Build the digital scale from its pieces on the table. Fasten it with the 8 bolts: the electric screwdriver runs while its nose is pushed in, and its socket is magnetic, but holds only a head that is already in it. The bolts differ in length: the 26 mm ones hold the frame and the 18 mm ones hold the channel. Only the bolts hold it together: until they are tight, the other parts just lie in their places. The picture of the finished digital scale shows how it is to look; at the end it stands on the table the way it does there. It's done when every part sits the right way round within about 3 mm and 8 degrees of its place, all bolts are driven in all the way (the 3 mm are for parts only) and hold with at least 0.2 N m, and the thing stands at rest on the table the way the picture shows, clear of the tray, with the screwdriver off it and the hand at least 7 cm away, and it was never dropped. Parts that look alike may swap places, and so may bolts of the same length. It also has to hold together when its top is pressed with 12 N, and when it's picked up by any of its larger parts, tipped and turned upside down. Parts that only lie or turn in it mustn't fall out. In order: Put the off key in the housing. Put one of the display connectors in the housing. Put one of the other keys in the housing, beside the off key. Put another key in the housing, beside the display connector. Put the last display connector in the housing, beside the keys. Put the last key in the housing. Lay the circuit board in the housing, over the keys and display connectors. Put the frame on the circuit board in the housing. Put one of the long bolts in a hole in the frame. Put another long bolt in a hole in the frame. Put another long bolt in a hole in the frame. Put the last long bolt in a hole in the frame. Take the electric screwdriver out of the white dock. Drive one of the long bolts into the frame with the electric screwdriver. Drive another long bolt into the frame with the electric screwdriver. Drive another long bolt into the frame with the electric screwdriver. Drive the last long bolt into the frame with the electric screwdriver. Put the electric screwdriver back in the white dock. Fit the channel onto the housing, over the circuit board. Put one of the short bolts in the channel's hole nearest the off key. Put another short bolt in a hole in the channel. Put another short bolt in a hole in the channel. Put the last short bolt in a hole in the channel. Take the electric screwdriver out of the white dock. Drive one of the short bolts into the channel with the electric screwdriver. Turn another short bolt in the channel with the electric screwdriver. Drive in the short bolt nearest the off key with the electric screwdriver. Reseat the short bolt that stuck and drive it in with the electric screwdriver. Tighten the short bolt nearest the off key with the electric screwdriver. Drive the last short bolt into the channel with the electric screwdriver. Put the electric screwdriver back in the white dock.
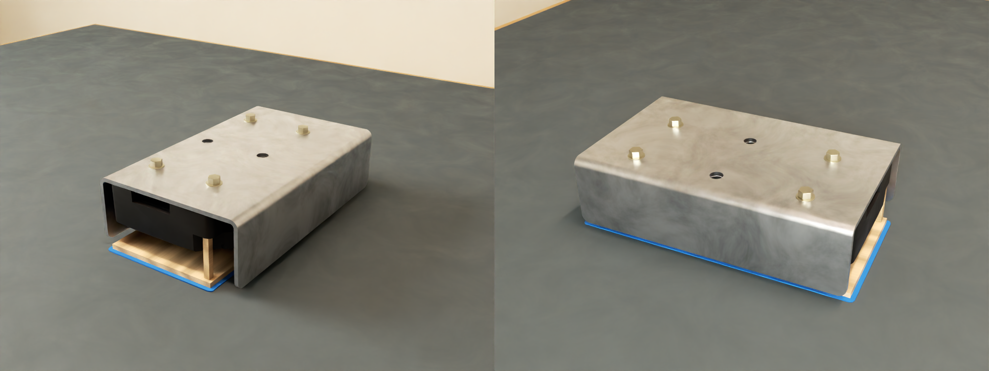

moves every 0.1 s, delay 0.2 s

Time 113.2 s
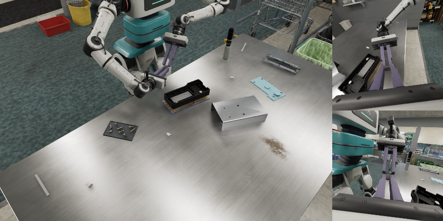C545 R503713548542516589590500457013e418661517 L502708547468564430411504544021e583662641

hold
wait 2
R499500497
R497499494
R496498491
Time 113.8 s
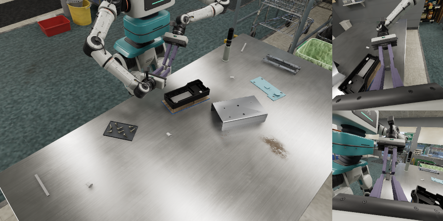C545 R502713547542516589590500457028e418661517 L502708547468564430411504544021e583662641

R495497488
R494497487
R495498489
R497499493
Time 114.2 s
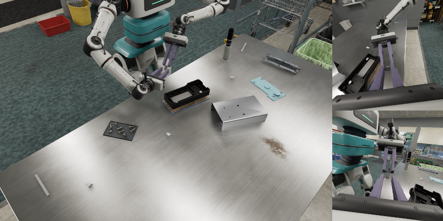C545 R500712543542516589590500457028e418661517 L502708547468564430411504544021e583662641

hold
hold
hold
hold
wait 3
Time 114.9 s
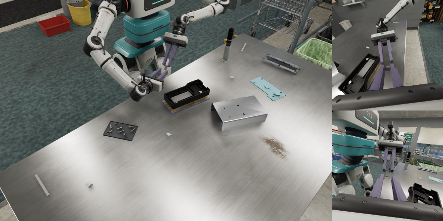C545 R500712541542516589590500457028e418661517 L502708547468564430411504544021e583662641

R499500500 L499500500 B500500496
R497500499500501500500 L497500499 B500500490
R493500497500502500500 L493500497500501500500 B500500483
R490500497500502500500 L491500496500503500500 B500500477
R489500497500503500500 L490500497500503500500 B500500470
R489500498500503500500 L490500498500503500500 B500500463
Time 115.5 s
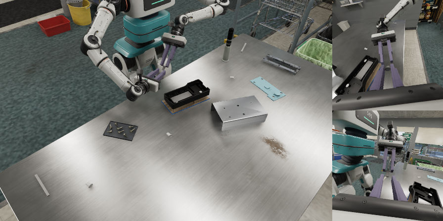C545 R494712539547516587588500452028e409660520 L496708545465564432413504549021e582662633

R489500498500503500500 L490500498500503500500 B500500457
R489500498500503500500 L489500498500503500500 B500500451
R490500499500503500500 L490500498500503500500 B500500446
R490500500500502500500 L491499499500502500500 B500500441
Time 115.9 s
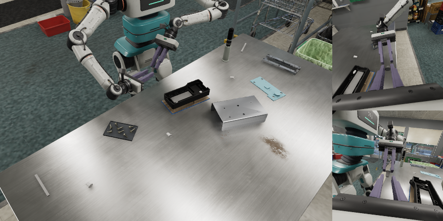C545 R476712536561517577579500438028e388659531 L480709541454564439422504563021e577662615

R491500500500502500500 L492499500500502500500 B500500436
R491500500500502500500 L492500500500502500500 B500500432
R492500501500502500500 L492500500500502500500 B500500428
R494500501 L493500501500502500500 B500500425
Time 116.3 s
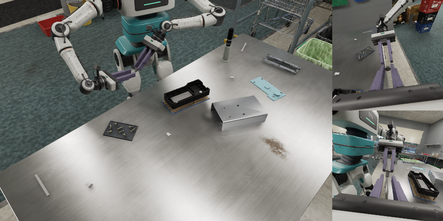C545 R451712536577517562562500422028e363658550 L457708540441564451438504579021e567661592

R495500502500501500500 L495500501500502500500 B500500422
R495500502 L496500501 B500500421
R496500502500501499500 L497500502500501500500 B500500419
R497500501 L498500502 B500500418
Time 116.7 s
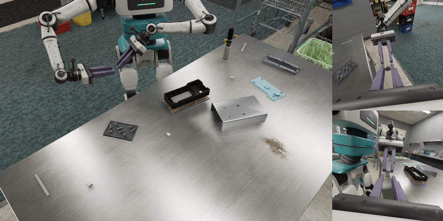C545 R424712543590517540540500409028e343657579 L430709546430564468461504592021e550661568

R498500501501501500500 L498500501 B500500418
B500500418
R500500500500500500500 B500500419
B500500421
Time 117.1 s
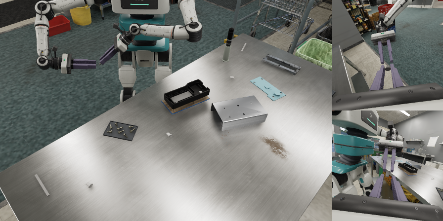C545 R399712557598516514515501401028e330657613 L406709558424564487487504599021e527661549

R502500499 L502499499 B500500423
R503500498500499500500 L502499498 B500500425
R503500497 L502500497500499501500 B500500428
R502500496500498500500 L503500497 B500500432
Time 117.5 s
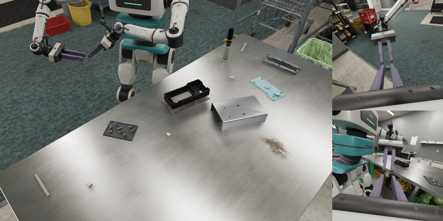C545 R380712575598516490490500400028e327658646 L387708575424564506511504599021e504661536

R503500495 L504500496500499500500 B500500436
R504499494500498500500 L504500494500498500500 B500500441
R504499494500498500500 L504500493500498500500 B500500446
R504500493500498500500 L504500493500498500500 B500500452
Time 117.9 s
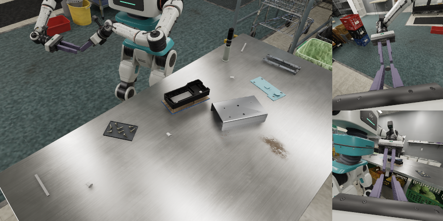C545 R369712592595516473472501404028e330658670 L376708591426564520530504595021e484662530

R504501492500498500500 L504499493500497500500 B500500458
R504500491500497500500 L504500492500497500500 B500500464
R503500491500497500500 L504500491500498500500 B500500470
R504500490500497500500 L504500491500498500500e506497497 B500500476
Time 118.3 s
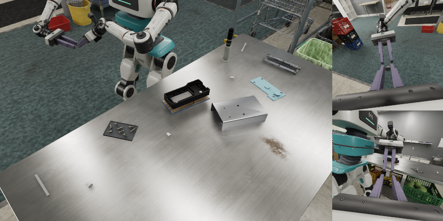C545 R364712603591516462462501408028e334659684 L371708600428564528539504592021e471662527

R504500490500497500500 L504500491500497500500 B500500483
R504500490500497500500 L504500491500497500500 B500500491
R504500489500497500500 L504500490500497500500 B501500498
R504500489500497500500 L504500489500497500500 B508500503
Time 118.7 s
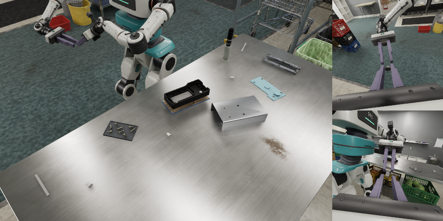C545 R363712605591516461460500408028e336661685 L370708603429564530542504591021e468662526

R504500490 L504501491500497500500 B519500507
R502501491500498500500 L503502492 B531500512
R502501491500497500500 L502501492501498500500 B541501516
R502500492 L502500493501498500500 B549501520
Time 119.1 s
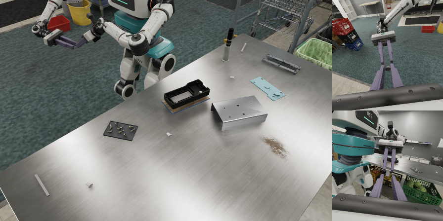C545 R362712595592516465465500406028e330662672 L369708593427564525536504593021e468663519

R502500494500498500500 L503500494500498499500 B556501522
R502501496 L502500496 B561501524
R502501496 L501501497500499500500 B564502525
R501500497501499500500 L501501497 B564502526
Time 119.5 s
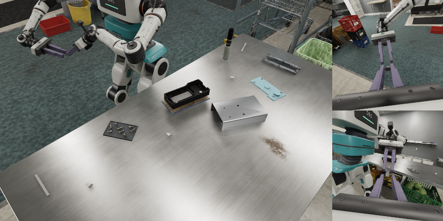C545 R352712569595516475474500403028e313662640 L359708567425564519528504596021e463663500

B562501525
B558501523
R500500502500501500500 L499499502 B552501520
R500500503 L499499503 B544501518
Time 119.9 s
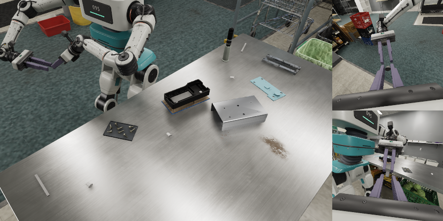C545 R340712537597516483483501401028e296663606 L347709537424564513519504598021e457663479

R498499504499501500500 L498499504500501500500 B534501514
R497499505499502500500 L498499504 B523500510
R497499506500502500500 L497499505500502500500 B512500505
R497500507500502500500 L497499506 B504500503
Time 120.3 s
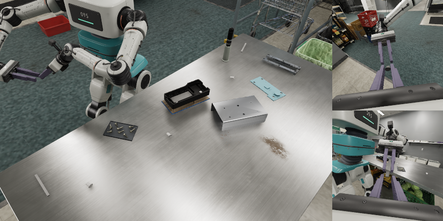C545 R333712518598516487487500401028e287662589 L340709518424564510515503599021e453663467

L498500504499501500500 B500500506
R501500499 L501500500 B499500514
R504500494500498500500 L504500495500498501500 B500500522
R507499491500497500500 L507500492501497501500 B500500530
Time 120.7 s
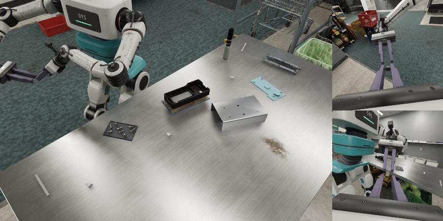C545 R332712517598516486486500401028e286662587 L339708517424564509515504599021e454663467

R508499490500497500500e503499484 L508500491500497500500 B501500536
R508500491500497501500 L508500492500497500500 B501500543
R507501491500497501500 L507500492500497500500 B500500549
R508500492500497500500 L508500493500497500500 B500500555
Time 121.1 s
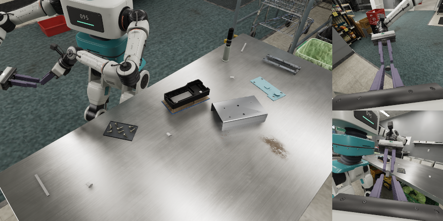C545 R342712506599516500500500400028e288662566 L349708506423564499502504600021e470664471

R508500494500497500500 L508500495500497500500 B500500560
R508500495500497500500 L507500495500497500500e506497500 B500500565
R507500495500498500500 L507500495500498500500 B500500569
R507500496500498500500 L507500496500498500500 B500500573
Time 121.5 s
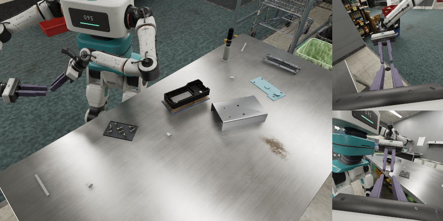C545 R361712490596516522522500403028e297663537 L367708492425564482479504598021e493664483

R506500497 L506500497500498500500 B500500576
R506500498500499500500 L505500498 B500500579
R505500498500499500500 L504500499500499500500 B500500580
R504500499 L503500500 B500500581
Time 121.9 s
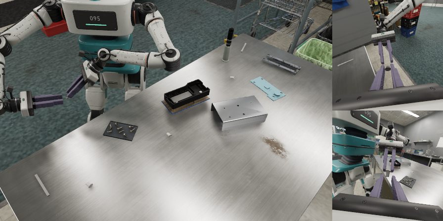C545 R386712478587516546546501411028e313664508 L392708482432564463455504589021e516663504

R503500500 L502500500500499500500 B500500582
L502500500 B500500582
B500500580
R499500500 L499500500 B500500578
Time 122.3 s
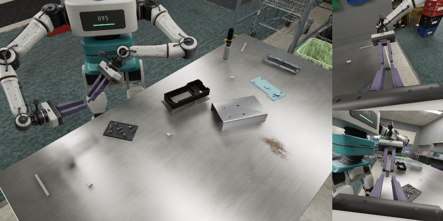C545 R415712473572516567568501427028e337664483 L419708478444564447433504574021e533664532

R498500500 L497500499 B500500576
R497500499 L497500499500501500500 B500500573
R496500499500501500500 L496500499 B500500570
R494500499500502500500 L495500499500501500500 B500500565
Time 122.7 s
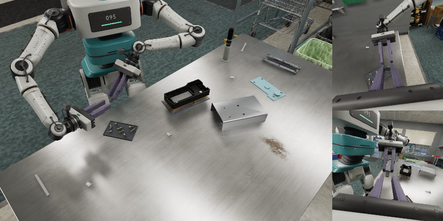C545 R440712475554516583584501445028e362664466 L443708481459564435417504556021e541664559

R493500499500502500500 L494500499500502500500 B500500560
R492500497500502500500 L493500498500502500500 B500500555
R493500497500502500500 L493500497500502500500 B500500550
R492500497500503500500 L492500496500503500500 B500500543
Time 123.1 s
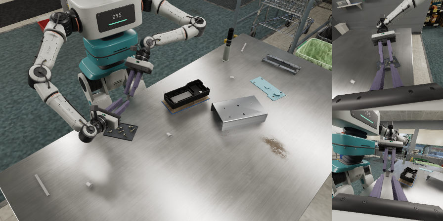C545 R458712480539516591592501461028e381664457 L461708487470563429409504541021e542664580

R490500496500503500500 L491500496500503500500 B500500536
R489500495500503500500 L490500496500503499500 B500500529
R490500495500503500500 L491500495500503499500 B500500522
R490500495500503500500 L490500495500503500500 B500500515
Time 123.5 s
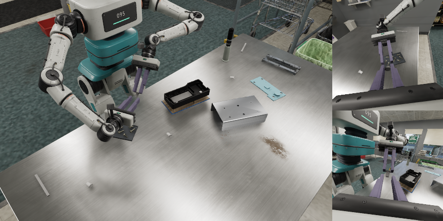C545 R467712484531516594595501469028e390663453 L469708491477563426406504533021e540663591

R489500495500503500500 L490500495500503500500 B500500508
R489500495500503500500 L490500495500503500500
R490500495500503500500 L491500495500503500500
R493500497500502500500 L494500497
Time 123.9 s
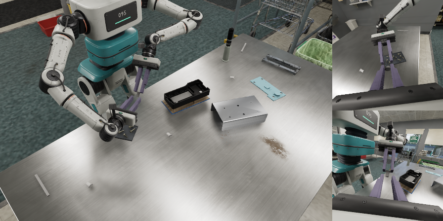C545 R466712483532516594595501468028e387662452 L468708490477564427406504534021e538663591

R497500499 L497500499
hold
hold
hold
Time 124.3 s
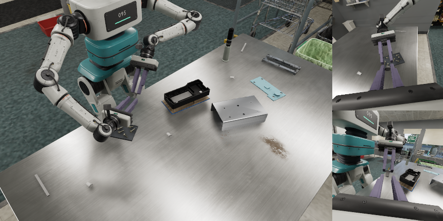C545 R464712482534516593594501465028e385661452 L466709489475564427407504536021e538663589

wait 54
R498500498499500500500 L502501501501499500500
R494501495497500499500 L506502503504498501500
R488503489493499498503 L511503506508495502500
R481504482489498497500 L519506509513492503500
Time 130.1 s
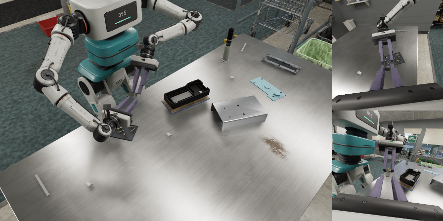C545 R462712481534518592594499466028e384661452 L467709490476565428406503534021e538662590

R473505475486497496500 L526509512518489504500
R467506469483496495500 L532510515522486504500
R464507465480495495494 L536510517524483503500
R462508465480494495500 L537509518524482502500
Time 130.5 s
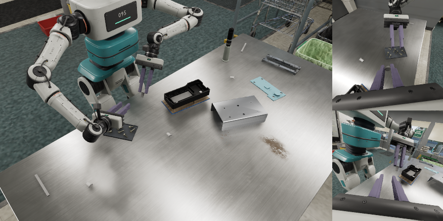C545 R451714470532535588595487471031e376656452 L478713495482581444402490517021e540656590

R462509465480493495493 L536509519524481500500
R461509464480493496500 L536509520523480499500e496484488
R461508463481492497500 L536509520522480497500
R461507464481491497500 L535510520521481496500
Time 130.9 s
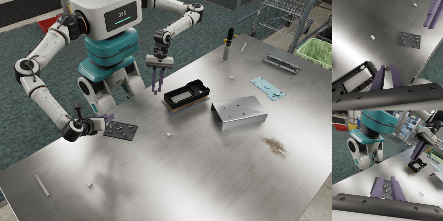C545 R434718454528558576595473487024e367651453 L494717504493596472402488484021e539649586

R461508464481491497500 L531512518518483496500
R461508463481490498500 L524514514514487496500
R464508464482490499503 L517514509509491497500
R469506468485492499500 L509515504505495498500
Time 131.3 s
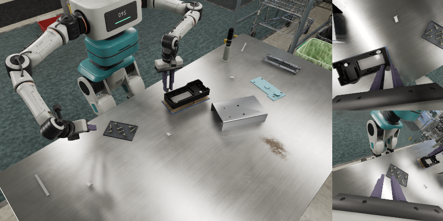C545 R417721438521577560594467509024e360648456 L507722512501600499409501458021e537648581

R476504475488493499500 L504512502502498499500
R484503484492495500500 L501508500
R491502491495497500503 L500504500
R496501496498499500503
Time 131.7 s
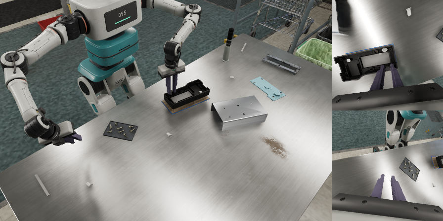C545 R406723427517587547592469525024e356647457 L510727513503600504412504453021e536650580

R499501499499500500503
R501500501500500500495
R500500501
hold
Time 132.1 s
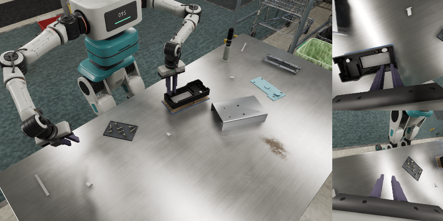C545 R405724426517588545591469526022e356647457 L510727513503600503412504453021e536650580

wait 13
L500501500
L500502500
L500502500
L499502500
L499502500
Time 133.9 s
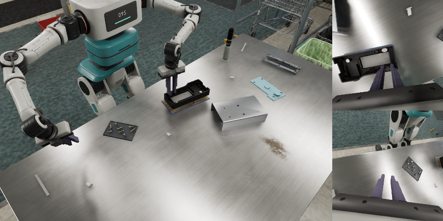C545 R405724426517587545591469526022e356647457 L510728513503600503412504453021e536650580

L500503500
L500503500
hold
L500504500
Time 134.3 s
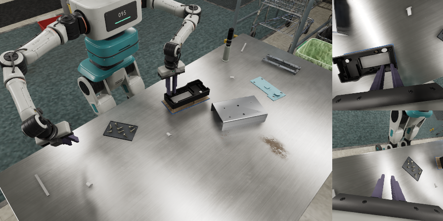C545 R405724426517588545591469526022e356647457 L510728513503600503412504453021e536651580

hold
hold
hold
Le498520502
hold
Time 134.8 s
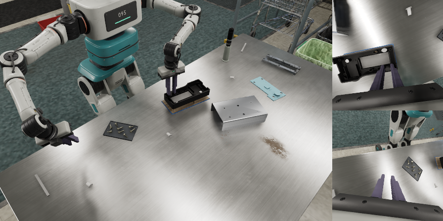C545 R405724426517588545591469526022e356647457 L510728513503600503412504453021e536651580

hold
hold
hold
hold
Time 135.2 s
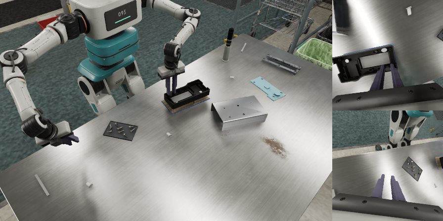C545 R405724426517588545591469526022e356646457 L510728513503600504412504453021e535655580

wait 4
L501502500
L501500500
L501500501505499501500
L501500501511498503500
L500500500509498503500
L500501500
L500502501
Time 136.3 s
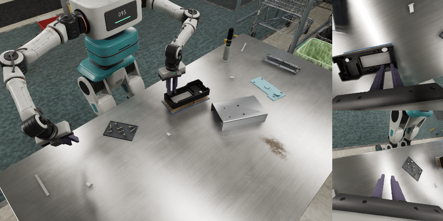C545 R405724426517588545591469526022e356646457 L510728513499599514412506452021e532655575

L500502500500500500500
L500503500
hold
hold
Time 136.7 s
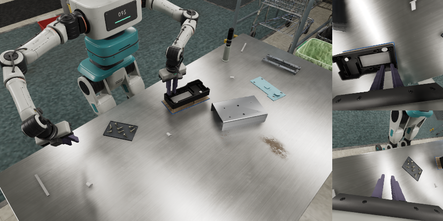C545 R405724426517588545591469526022e356646457 L510728513499599515412506452021e532655575

hold
Le498520502
Re501499500
Le499507501
hold
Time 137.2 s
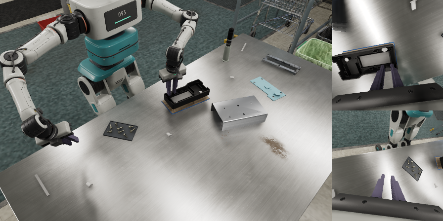C545 R405724426517588545591469526022e356647457 L510728513499599515412506452021e531659575

hold
hold
hold
hold
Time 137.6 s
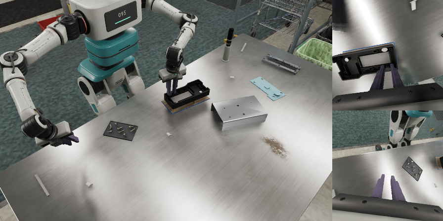C545 R405724426517588545591469526022e356647458 L510728513499599515412506452021e531660576

hold
L500502501
L500500501
L500499501
L500499501501499500500
hold
L500500500
